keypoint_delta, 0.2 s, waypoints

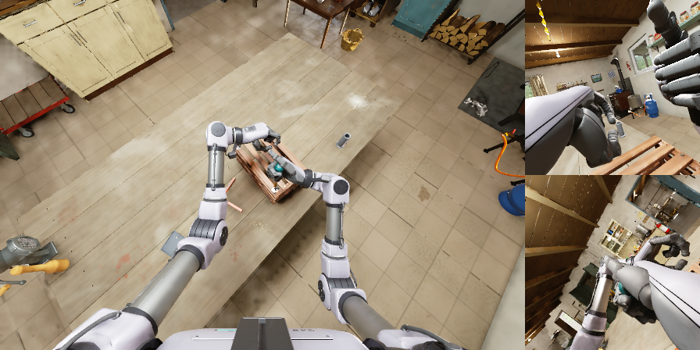R 1 513 193, -89 -13 -44, -43 -10 90, 0, tips 68 94 80, 21 32 67, 5 29 60, -10 27 57, -27 39 70. L 47 598 352, 65 75 -11, -72 56 -41, 1, tips 16 -35 108, 22 -59 109, 5 -43 74, -11 -40 66, -27 -37 59. Base. Head 0 69. Camera 869, 0 93 36, 100 0 0

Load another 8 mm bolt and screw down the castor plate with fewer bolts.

R501500499501502497497501505t496501500i500502497m500504498r500502496l500501497 L500500500503497502497502498t500500500i500500500m500500500r500500500l500500500
